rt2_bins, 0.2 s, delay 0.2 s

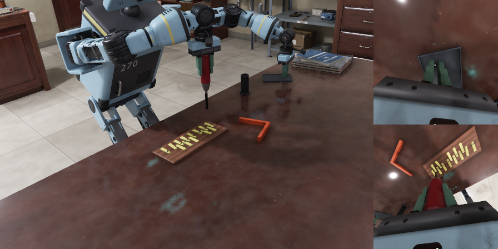R 554 -3 266, -1 0 -100, -35 -94 0, 33. L 479 673 15, 0 -1 -100, 20 -98 1, 11. Base. Camera 1437 -889 731, -66 58 -48, 69 72 -8

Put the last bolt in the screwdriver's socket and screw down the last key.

0 128 128 128 128 128 128 254 125 128 128 128 128 128 230 128 128 128
